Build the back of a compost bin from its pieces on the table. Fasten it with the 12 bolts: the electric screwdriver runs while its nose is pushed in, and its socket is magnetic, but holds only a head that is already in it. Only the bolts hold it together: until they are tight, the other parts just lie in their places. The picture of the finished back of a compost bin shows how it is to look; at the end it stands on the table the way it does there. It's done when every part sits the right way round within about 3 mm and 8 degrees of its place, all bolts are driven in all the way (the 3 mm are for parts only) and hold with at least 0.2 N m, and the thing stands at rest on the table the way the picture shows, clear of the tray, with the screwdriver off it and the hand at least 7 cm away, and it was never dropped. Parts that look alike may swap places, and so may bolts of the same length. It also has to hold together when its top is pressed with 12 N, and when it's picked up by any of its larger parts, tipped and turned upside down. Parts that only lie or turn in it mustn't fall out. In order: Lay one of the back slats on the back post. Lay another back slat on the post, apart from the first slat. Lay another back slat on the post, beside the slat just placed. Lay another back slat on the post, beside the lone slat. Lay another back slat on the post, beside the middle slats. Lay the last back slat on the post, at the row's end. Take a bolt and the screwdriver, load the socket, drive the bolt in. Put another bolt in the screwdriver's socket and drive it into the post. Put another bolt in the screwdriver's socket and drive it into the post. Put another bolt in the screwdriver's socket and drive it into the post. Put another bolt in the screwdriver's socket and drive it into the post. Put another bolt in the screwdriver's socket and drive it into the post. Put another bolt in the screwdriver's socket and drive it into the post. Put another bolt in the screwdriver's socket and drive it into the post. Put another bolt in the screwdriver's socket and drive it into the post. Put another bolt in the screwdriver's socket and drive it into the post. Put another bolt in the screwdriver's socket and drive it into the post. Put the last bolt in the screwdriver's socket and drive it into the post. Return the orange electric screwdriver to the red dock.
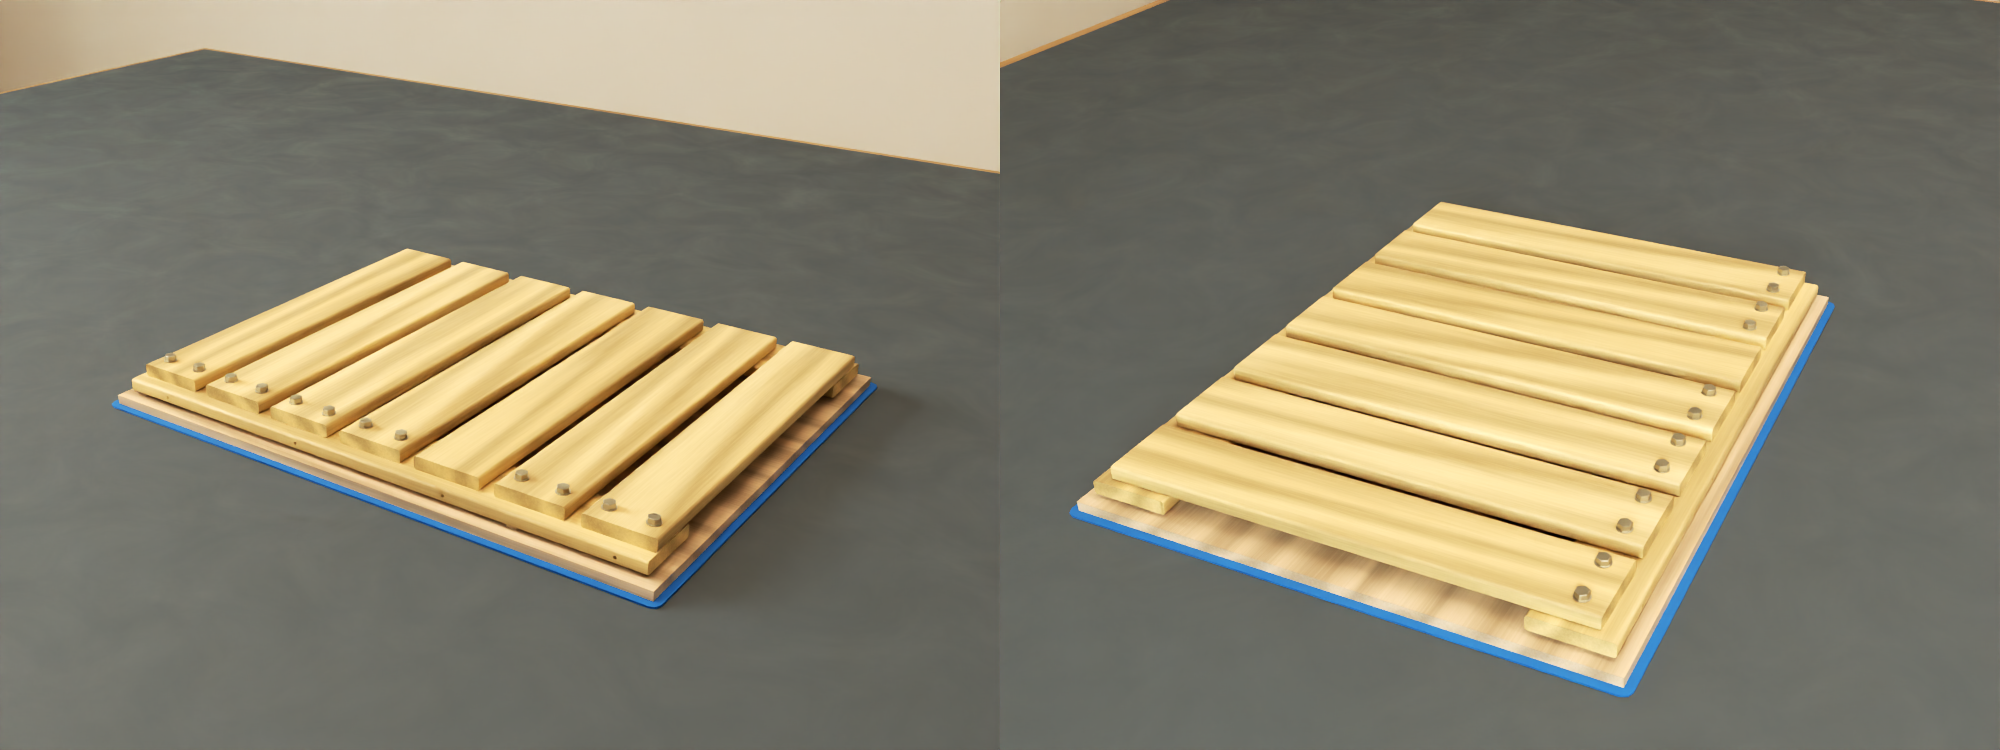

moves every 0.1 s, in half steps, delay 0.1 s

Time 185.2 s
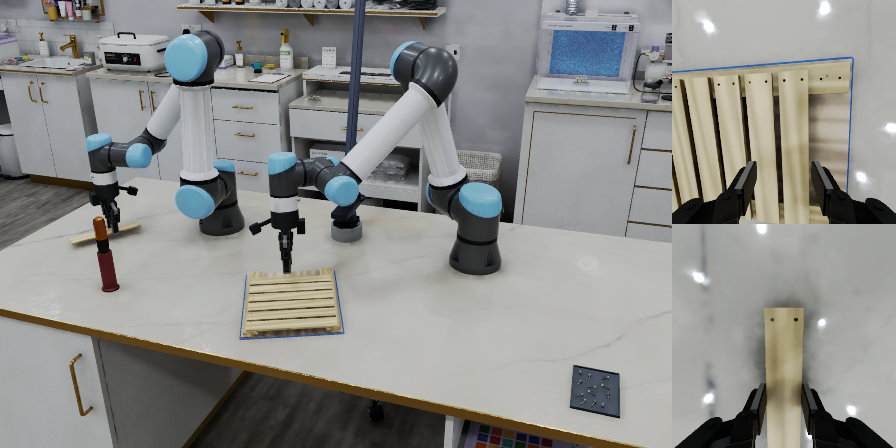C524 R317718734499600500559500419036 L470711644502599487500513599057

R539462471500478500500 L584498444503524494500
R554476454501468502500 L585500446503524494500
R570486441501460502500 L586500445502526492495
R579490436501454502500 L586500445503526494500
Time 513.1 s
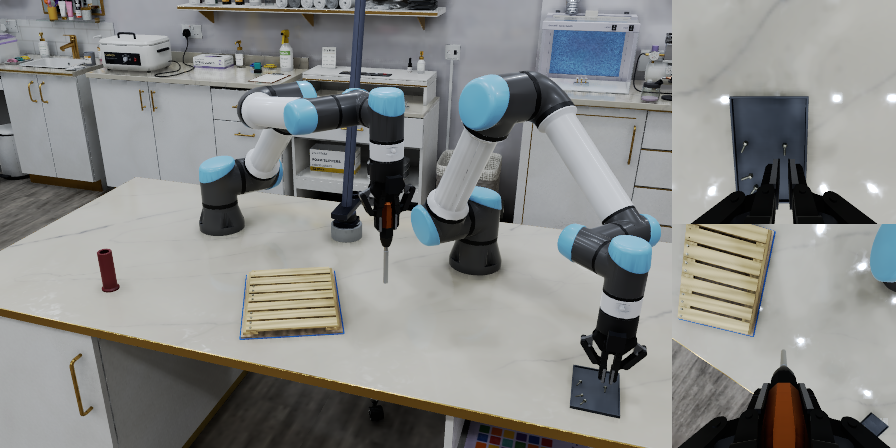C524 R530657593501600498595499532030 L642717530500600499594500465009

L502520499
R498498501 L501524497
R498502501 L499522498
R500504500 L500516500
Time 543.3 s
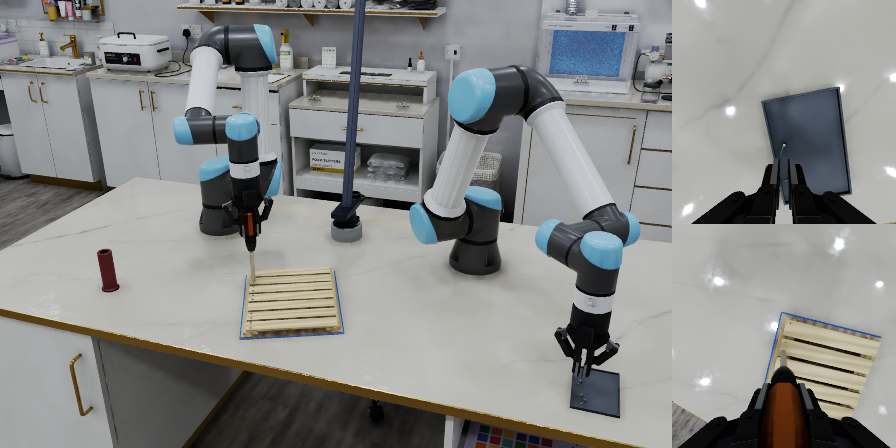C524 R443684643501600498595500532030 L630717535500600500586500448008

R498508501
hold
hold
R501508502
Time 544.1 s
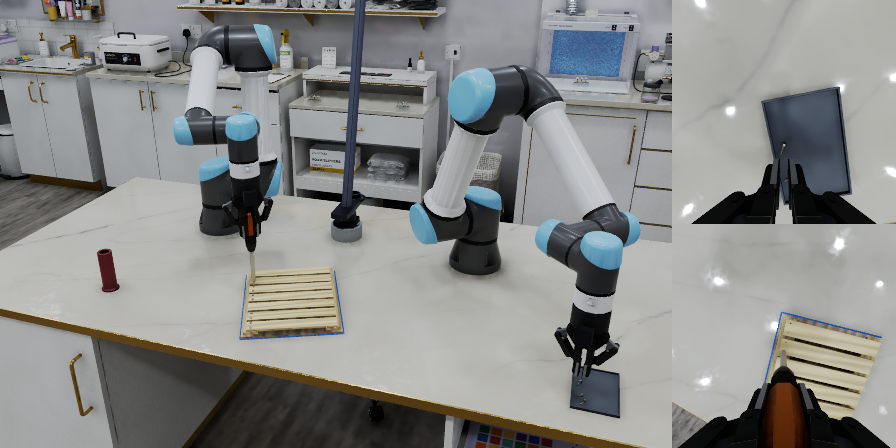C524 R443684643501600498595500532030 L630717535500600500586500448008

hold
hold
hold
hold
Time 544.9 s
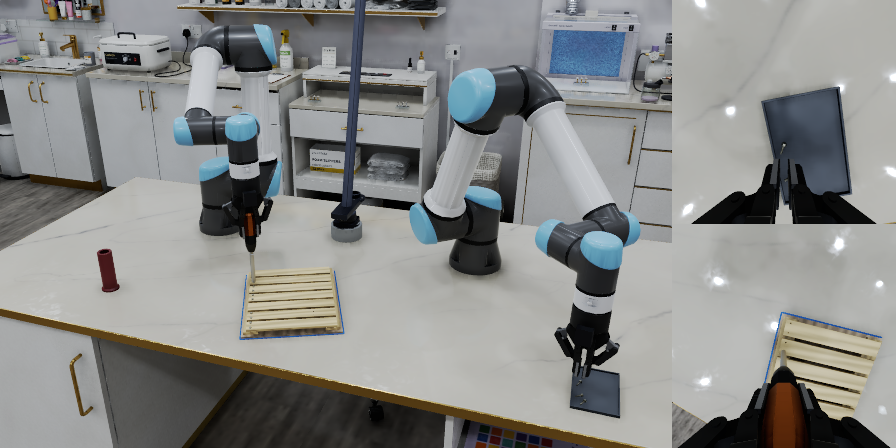C524 R443685643501600498595499532030 L630717535500600500586500448008

hold
R500510500
hold
hold
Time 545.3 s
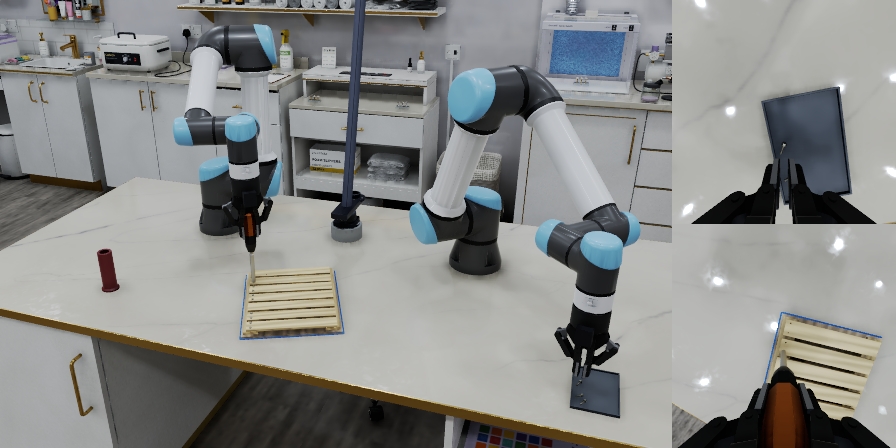C524 R443685643501600498595499532030 L630717535500600500586500448008

hold
hold
hold
hold
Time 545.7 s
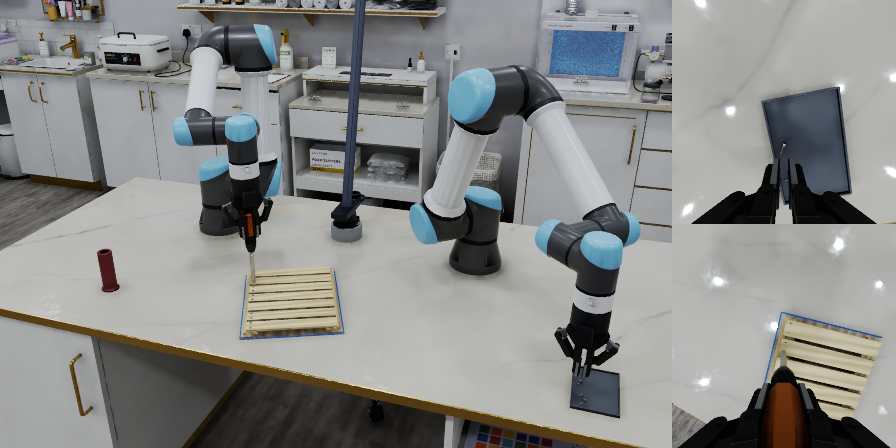C524 R443685643501600498595499532030 L630717535500600500586500448008

hold
R501510502
hold
hold
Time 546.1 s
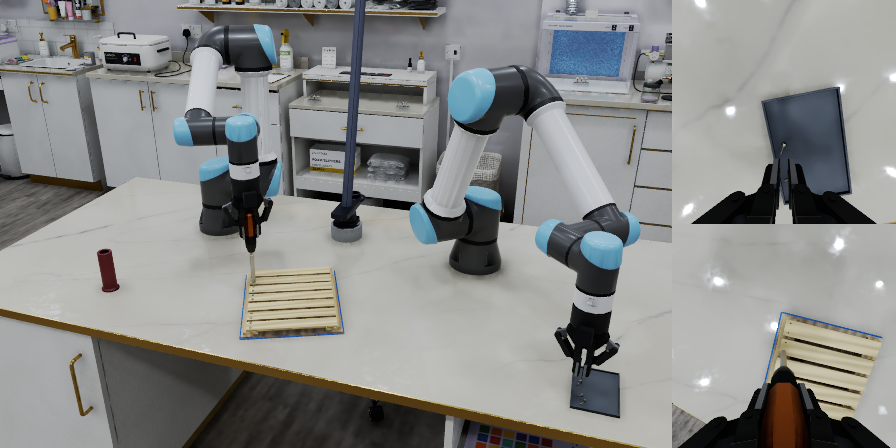C524 R443685643501600498595500532030 L630717535500600500586500448008

hold
hold
hold
hold
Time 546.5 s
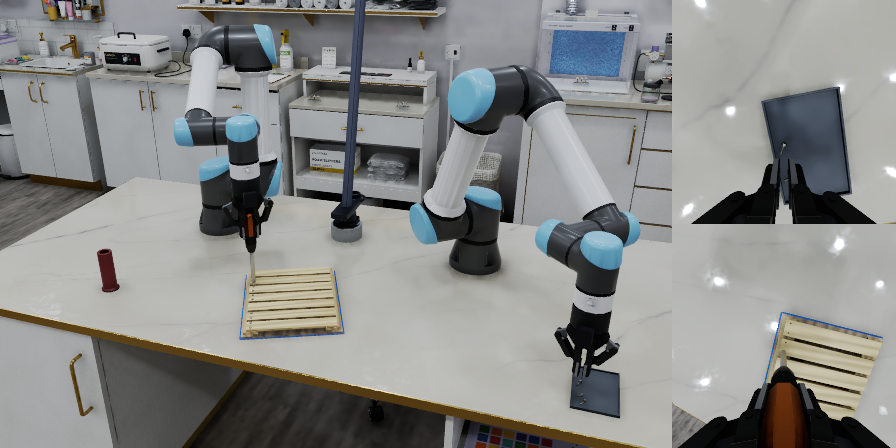C524 R443685643501600498595500532030 L630717535500600500586500448008

hold
hold
hold
hold
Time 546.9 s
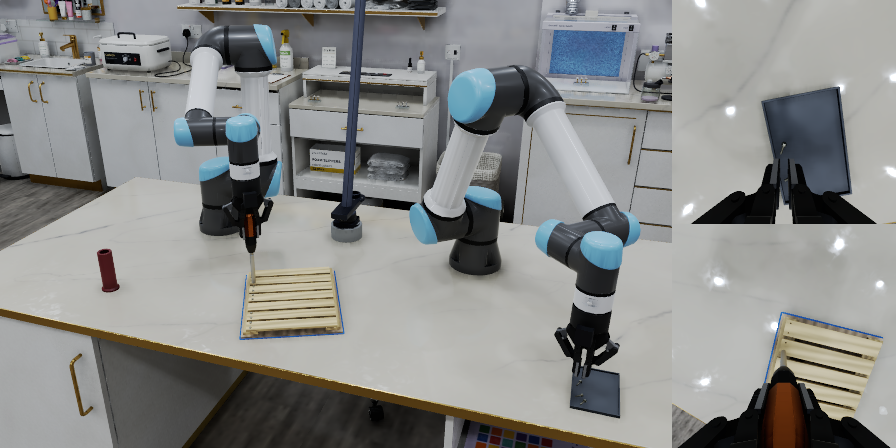C524 R443685643501600498595500532030 L630717535500600500586500448008

hold
hold
R499510503
hold
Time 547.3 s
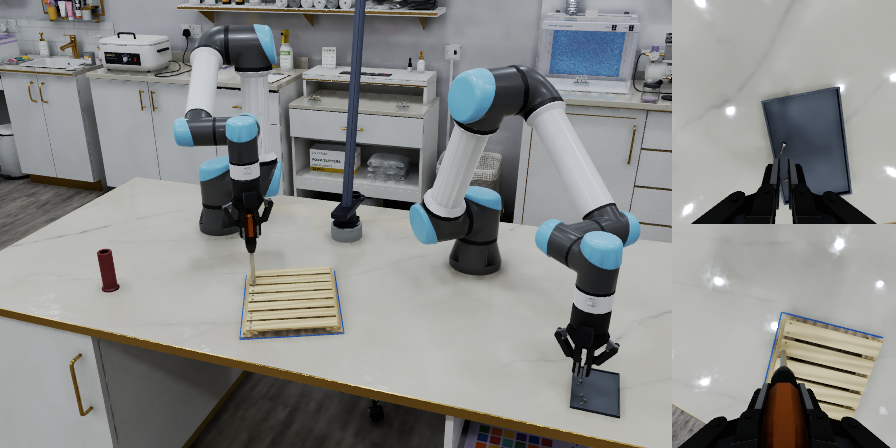C524 R443685643501600498595500532030 L630717535500600500586500448008

R498510501
hold
hold
R501512502
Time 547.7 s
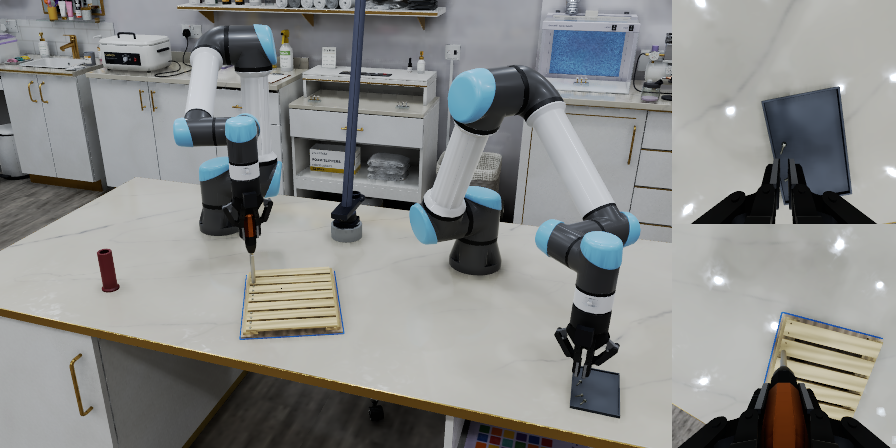C524 R443685643501600498595499532030 L630717535500600500586500448008

hold
hold
hold
hold
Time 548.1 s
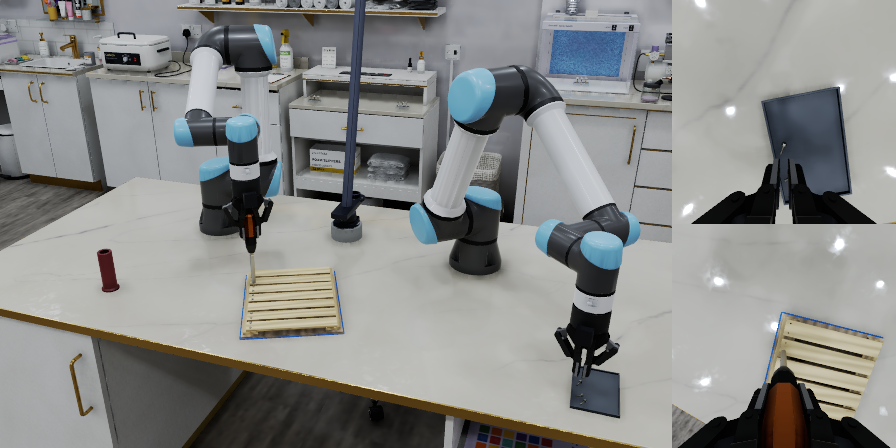C524 R443685643501600498595500532030 L630717535500600500586500448008

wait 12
R498508501
R498504501
R501494502
R504480500
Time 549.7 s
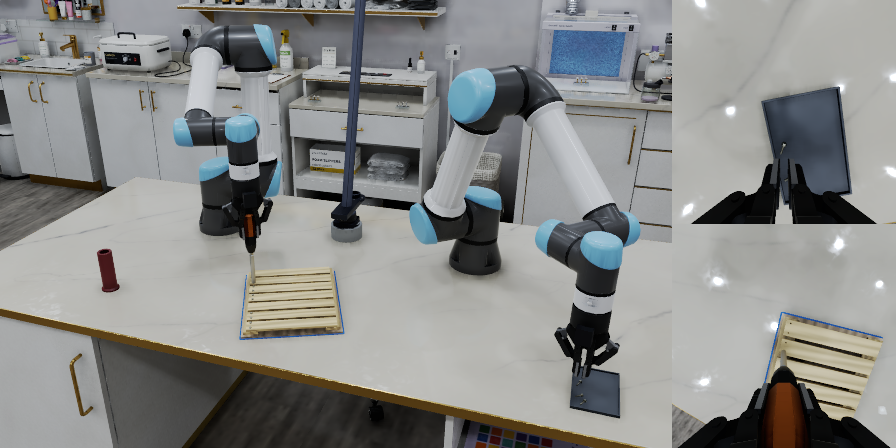C524 R443685643501600498595499532030 L630717535500600500586500448008

R514468492
R527458483
R548458471
R567464460502500499500
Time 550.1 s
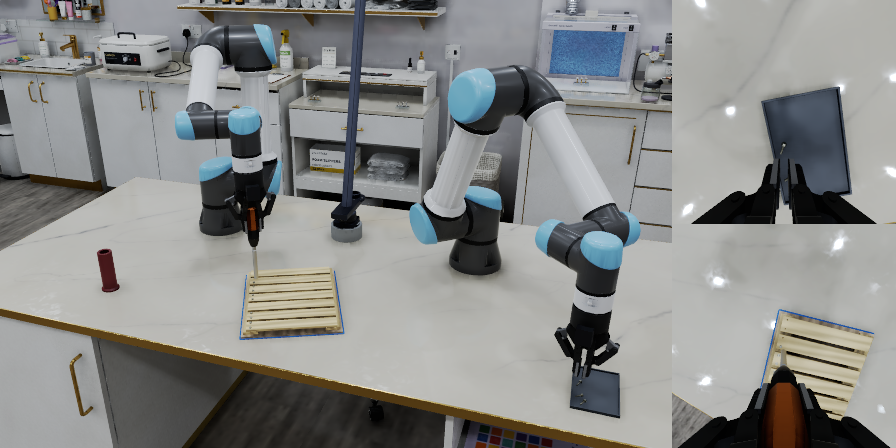C524 R448678641501600498595500532030 L630717535500600500586500448008

R581470453
R585474451
R588474449
R592474447
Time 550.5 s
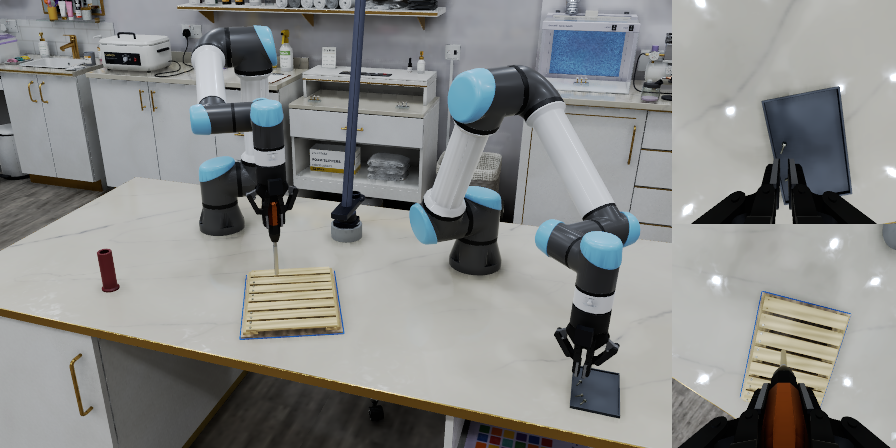C524 R465671631501600499595500532030 L630717535500600500586500448008

R593472446
R590472448
R586472450
R588472449
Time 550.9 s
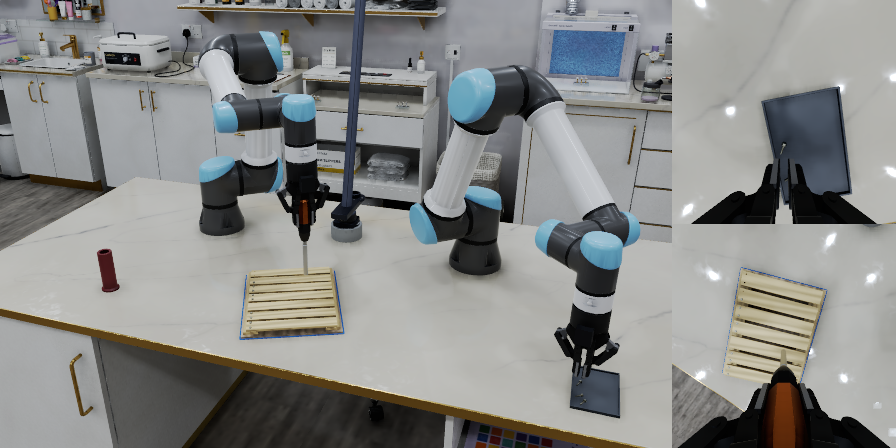C524 R485666619501600499595500532030 L630717535500600500586500448008

R590472448
R589472446
R586470445
R585472448
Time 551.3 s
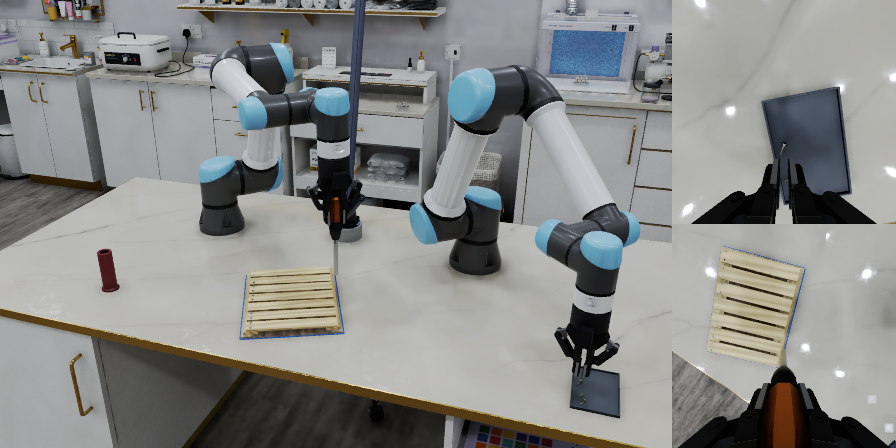C524 R505659608501600499595500532030 L630717535500600500586500448008

R586478450
R581486453
R565496461
R551506469
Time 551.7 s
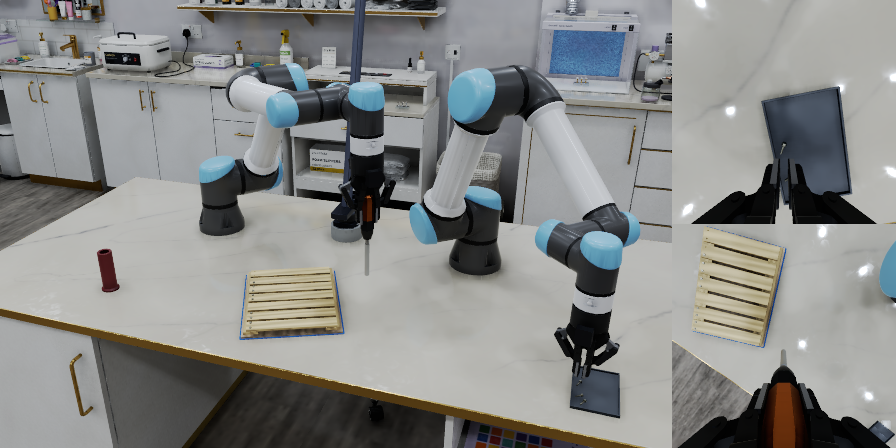C524 R523655597501600499595499532030 L630717535500600500586500448008

R533510482
R519510489
R506504494
hold
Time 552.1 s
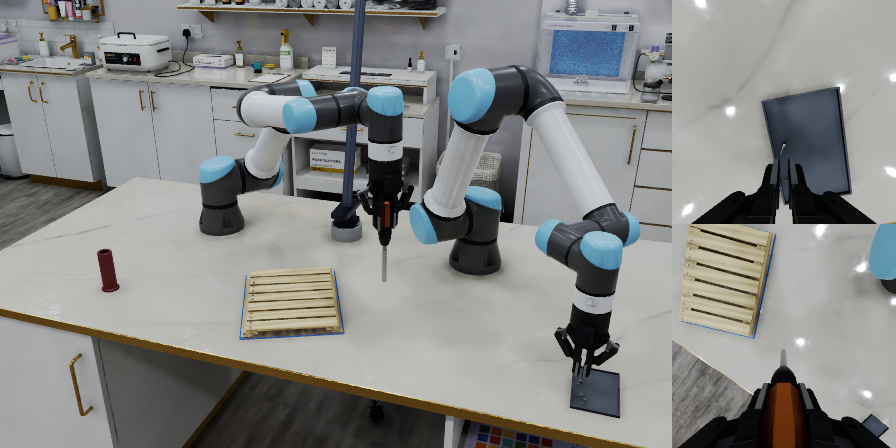C524 R530657594501600499595499532030 L630717535500600500586500448008

R500498500
hold
hold
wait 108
L502502503500510500500
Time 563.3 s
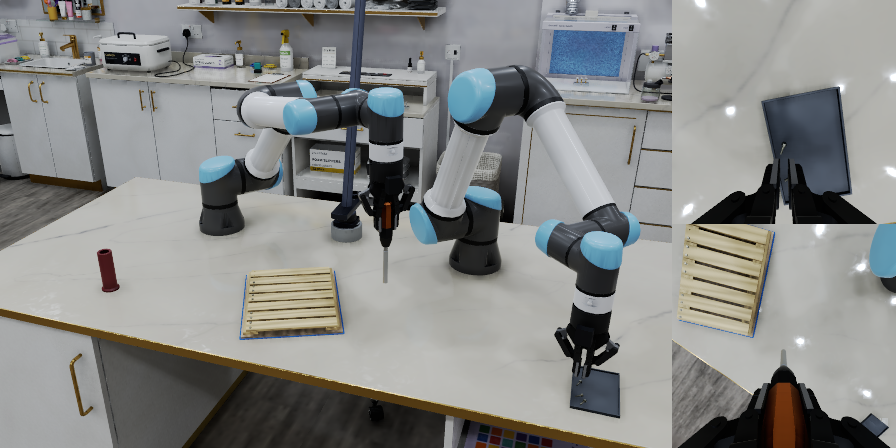C524 R530658594502600499595499532030 L630717535500600500586500448008

L506504506500524500504
L509508509500544500500
L512512514498562501500
L513516516498564501500
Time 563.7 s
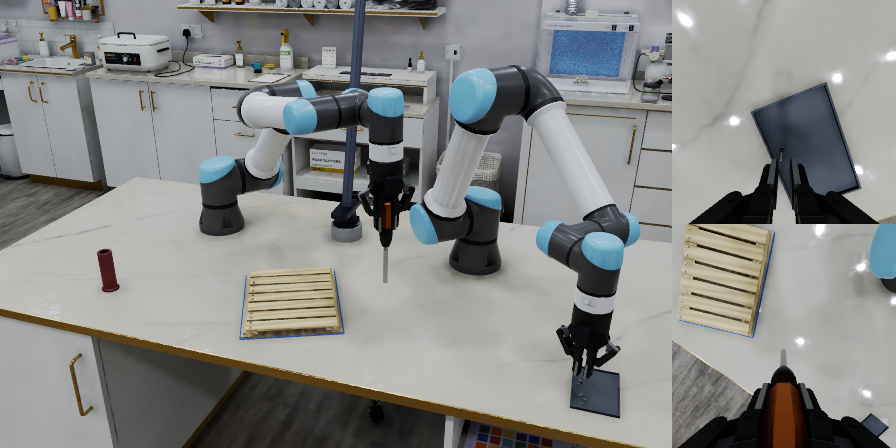C524 R530658594502600499595499532030 L632719537499600500565500424012

L511514512500554500500
L507514508500534500500
L503512501499516498500
L502510499
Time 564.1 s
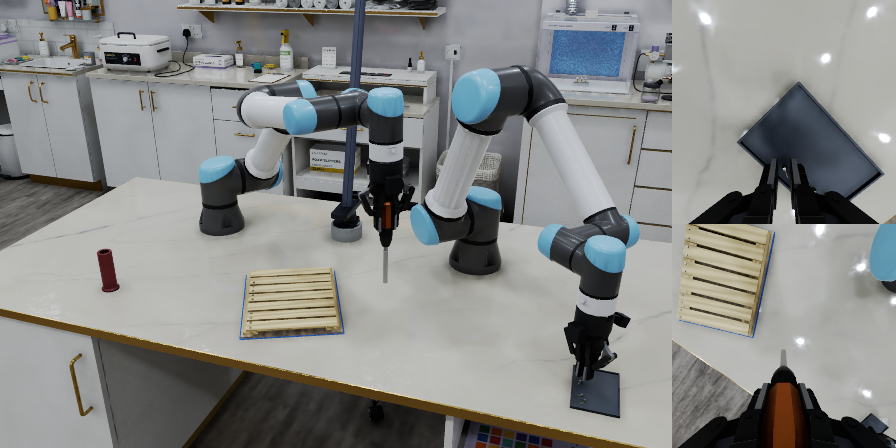C524 R530658594502600499595499532030 L633722539499600499541499409012

L500508500
L500506500
L500504500
L502504499
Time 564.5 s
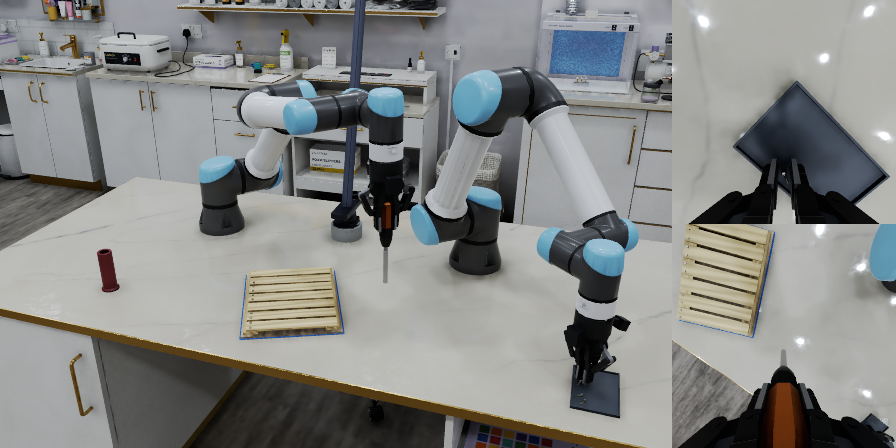C524 R530658594501600499595499532030 L633723539500600499541499409012

L501504497
L503502496
L503500496
L501500497
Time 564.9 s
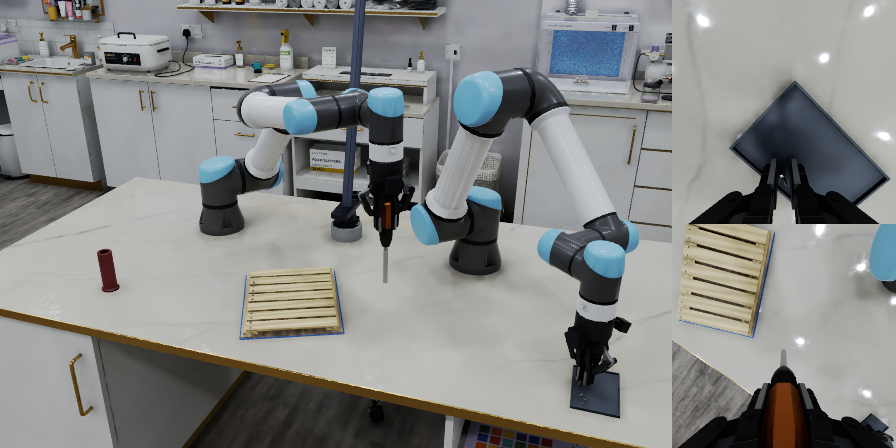C524 R530658594502600499595499532030 L634724538500600499541499409012

hold
hold
hold
hold
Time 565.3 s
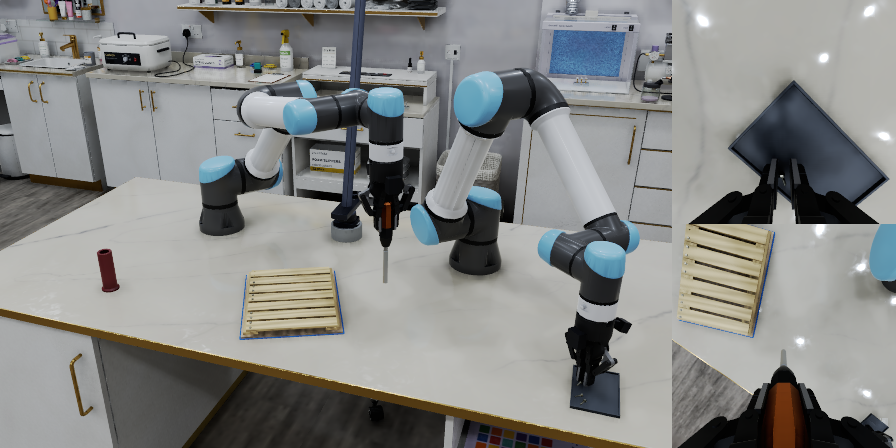C524 R530658594502600499595499532030 L634724538500600499541499409012

hold
hold
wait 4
L500500500500500500488
hold
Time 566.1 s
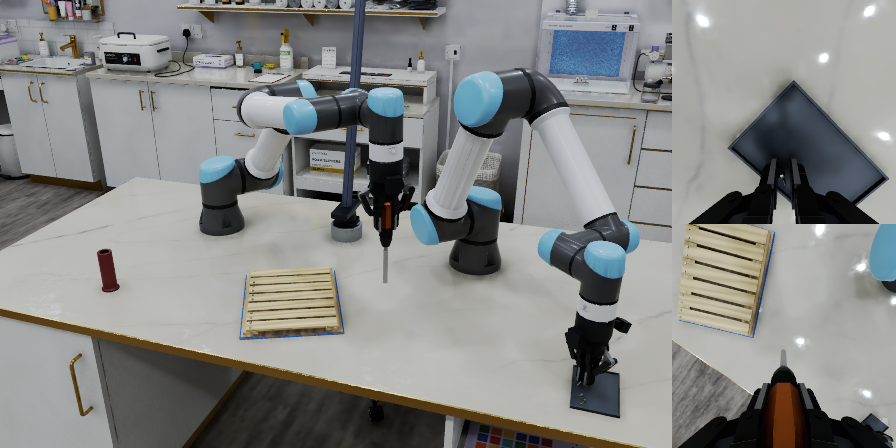C524 R530658594502600499595499532030 L634724538500600499541499409011

hold
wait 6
L500498500
L502494499
L507490501
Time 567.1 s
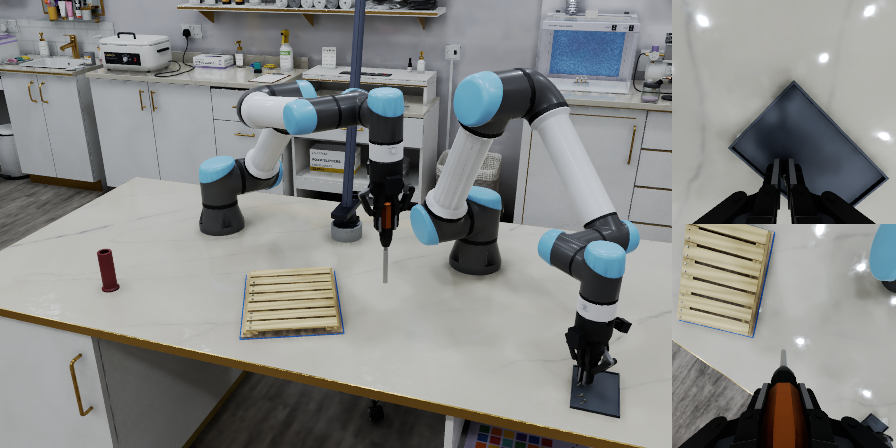C524 R530658594502600499595499532030 L634723538500600499541499409006

L513488502
L522492506
L528498510
L525504509
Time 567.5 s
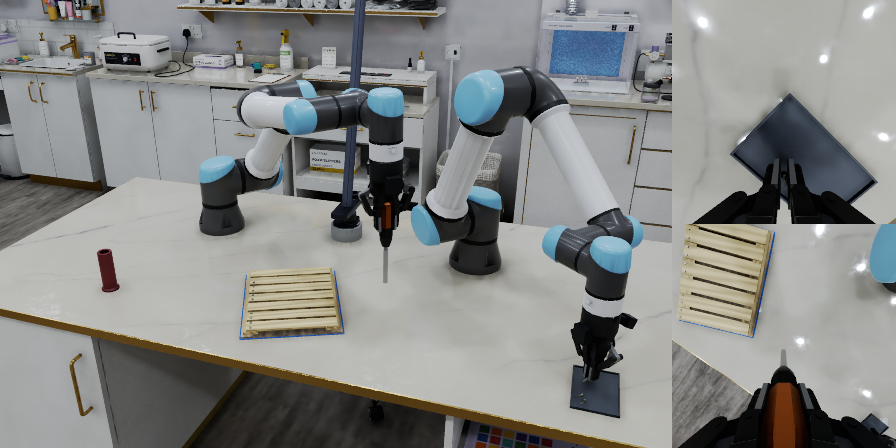C524 R530658594502600499595499532030 L638721539500600499541499409006

L518508504
L508510502
R500498500 L503508501
L500504500
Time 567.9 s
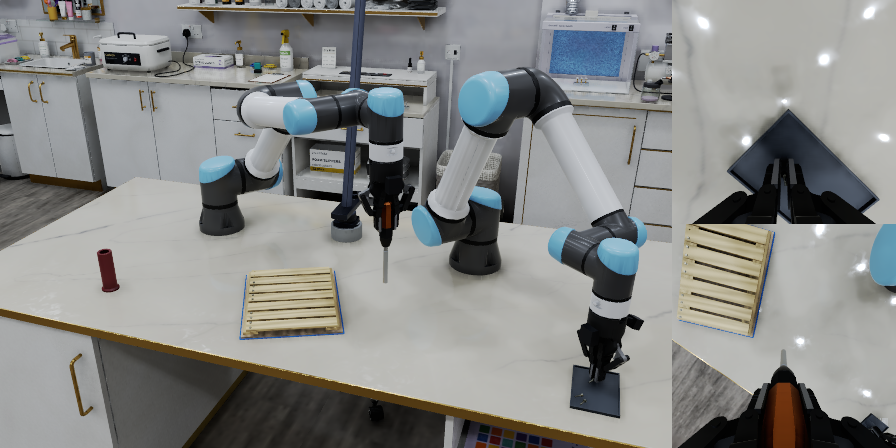C524 R530658594502600499595499532030 L641723540500600499541499409006

L500504500
hold
hold
hold
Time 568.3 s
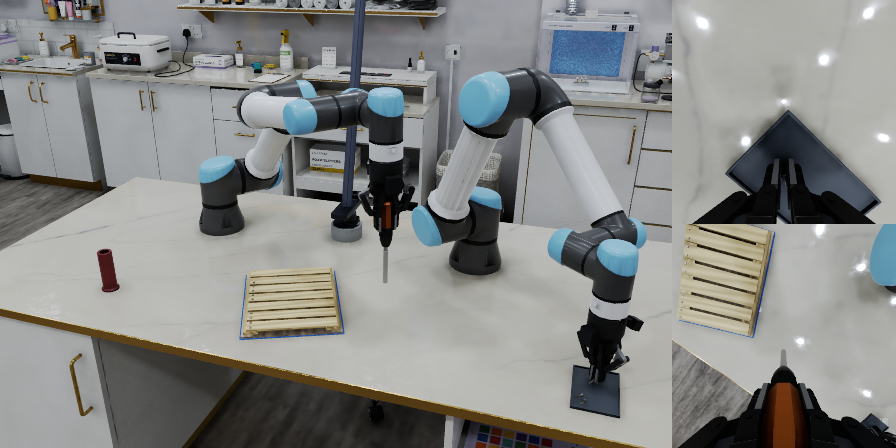C524 R530658594502600499595499532030 L641724540500600499541499409006

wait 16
L500500500500500500515
L500500500500500500506
hold
hold
hold
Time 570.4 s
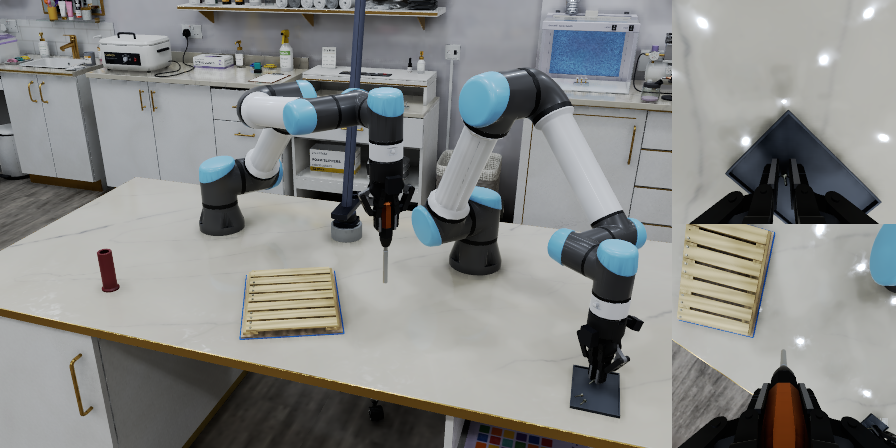C524 R530658594502600499595499532030 L641724540500600499541499409013

L500498500
L500494500
L499488498
L495484496500498500500
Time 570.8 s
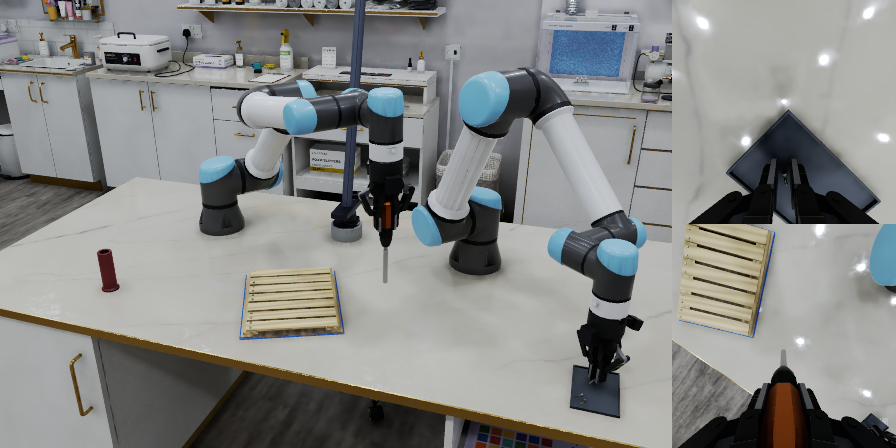C524 R530658594502600499595499532030 L641723540500600499541499409013

L487486489500496500500
L479490479501496502500
L472492474501494502500
L467492470500492500500
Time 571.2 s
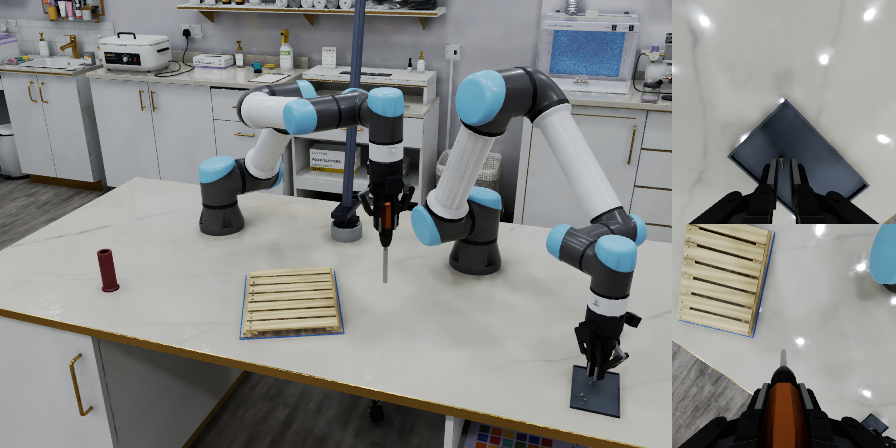C524 R530658594501600499595499532030 L638720536499600499544500410013

L464492468500492500500
L464492468500492500500
L465490469500494500500
L469492469500494500500
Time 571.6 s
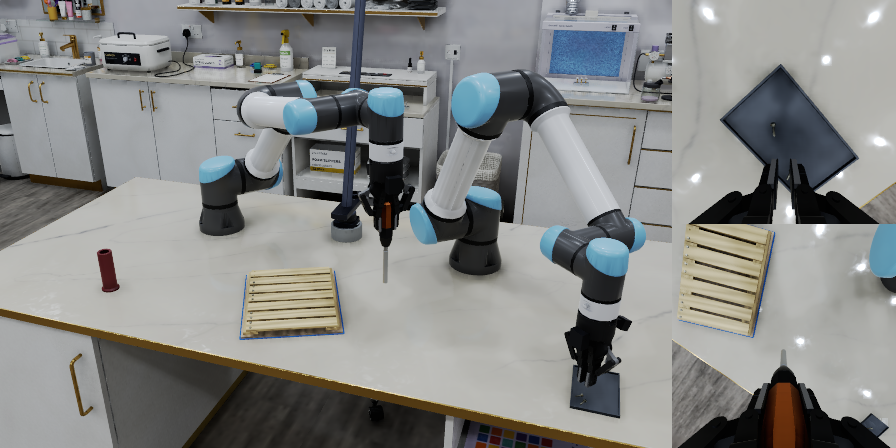C524 R530658594501600499595499532030 L630718529500600500549500413013

L475494475500494500500
L483496486
L492498493498498501500
hold
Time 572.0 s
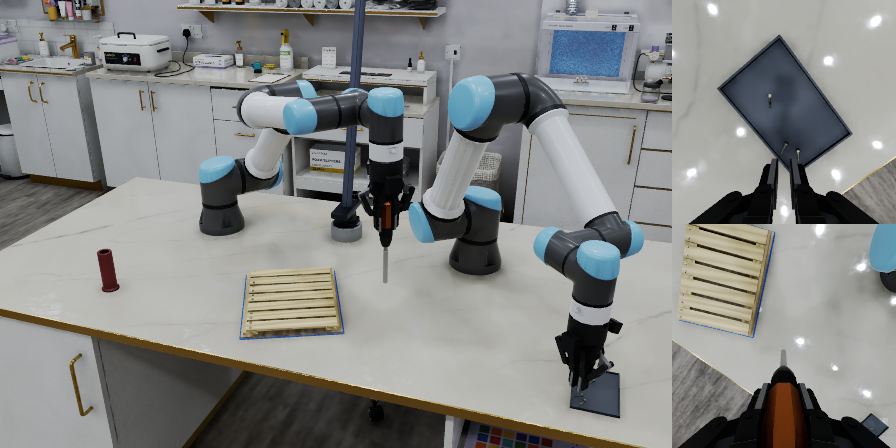C524 R530658594501600499595499532030 L625717525500600500552500415013

hold
hold
L500500500
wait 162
L504502503
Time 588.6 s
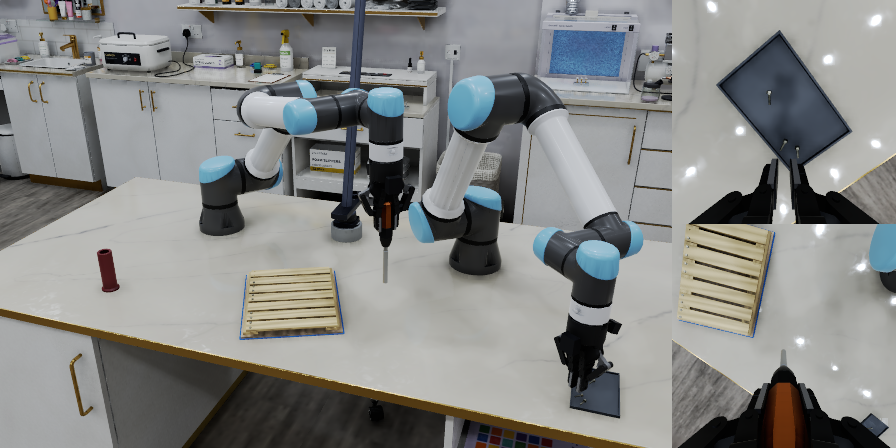C524 R530658594502600499595499532030 L625717525499600499552500415013

L510504506
L517510509500498500500
L524514514500496500500
L523516512
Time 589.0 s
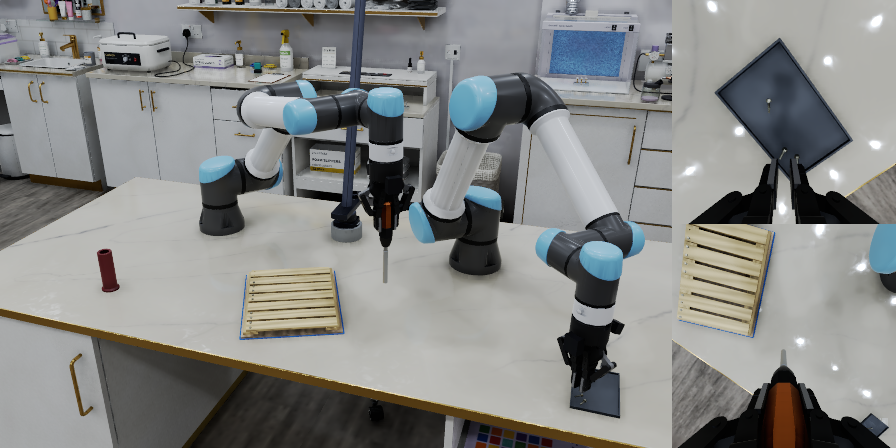C524 R530658594502600499595499532030 L628719527499600499554500416013

L516516507500498500500
L506514503
L503510501
L502508499
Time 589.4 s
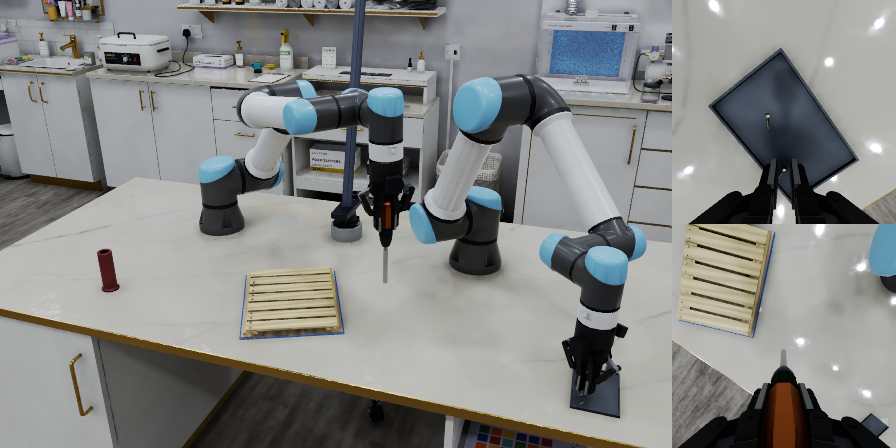C524 R530657594502600499595499532030 L630722528499600499555500416013

L500506500
L500506500
L501506502
L501506502
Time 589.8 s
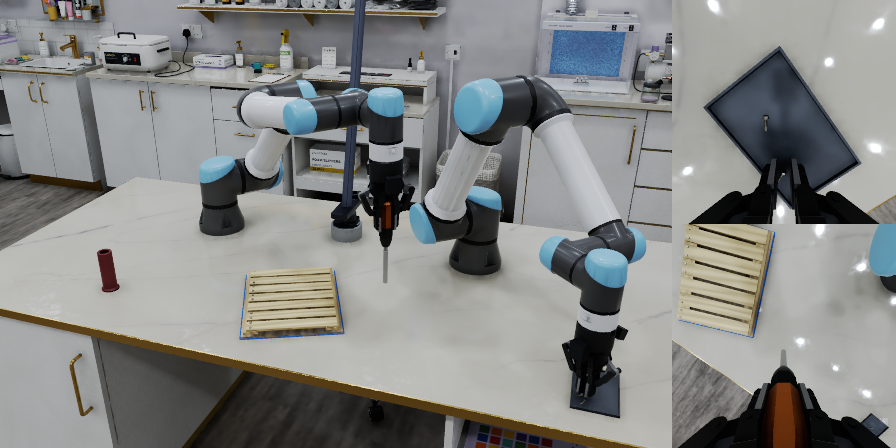C524 R530658594502600499595499532030 L631723528499600499554500416013

L500504500
hold
hold
hold
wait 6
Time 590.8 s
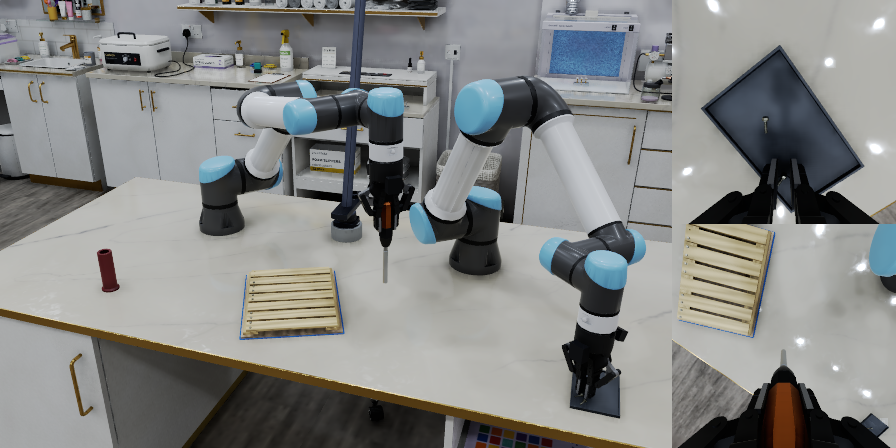C524 R530658594502600499595499532030 L631724528499600499554500416013

L500500500500500500494
L500500500500500500494
L500500500500500500495
hold
hold
